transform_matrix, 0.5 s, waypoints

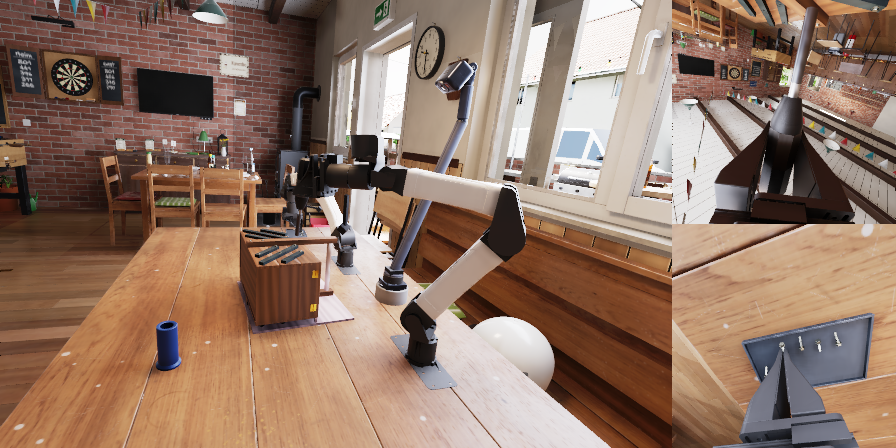R 156 -750 15, 0 0 -100, 9 100 0, 1. L 313 55 341, 71 -70 -8, 70 72 -2, 34. Camera 474 923 483, -28 -93 -24, -96 27 7
right matrix: -0.996 0.091 0.001 0.156 0.091 0.996 0.000 -0.750 -0.001 0.001 -1.000 0.015; gripper: 0.001
left matrix: -0.065 0.696 0.715 0.313 0.042 0.718 -0.695 0.055 -0.997 -0.016 -0.076 0.341; gripper: 0.034

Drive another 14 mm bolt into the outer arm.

right matrix: -0.990 0.140 0.012 0.166 0.140 0.990 0.018 -0.736 -0.009 0.019 -1.000 0.043; gripper: 0.000
left matrix: 0.035 0.798 0.601 0.294 0.033 0.600 -0.799 0.048 -0.999 0.048 -0.005 0.382; gripper: 0.023
